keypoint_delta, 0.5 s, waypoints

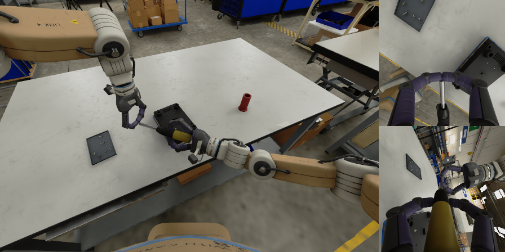R -76 415 320, -92 1 39, 10 -95 28, 23, tips 0 -21 129, 0 18 130. L -188 426 364, -2 100 -2, 37 3 93, 0, tips 0 7 129, 0 -6 129. Base. Head 0 50. Camera 575, 0 77 64, 100 0 0

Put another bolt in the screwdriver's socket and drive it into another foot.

R500499500501487504498515496t500519487i500471481 L502500500501501499501501499t500488493i500517488 B500500500
